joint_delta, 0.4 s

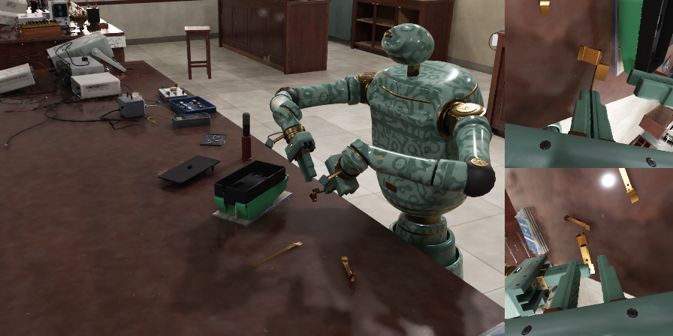R joints 97 20 -81 89 120 -65 81, 534 81 200, 0 71 -71, 0 -71 -71, 24. L joints 88 54 -75 106 133 -75 67, 502 135 172, -2 -68 -74, 2 -74 68, 1. Torso joints 229. Base. Camera 1328 1400 843, -39 -84 -37, -91 42 -1

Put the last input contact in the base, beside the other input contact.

R496496498497495504497500 L489485511500493530490499
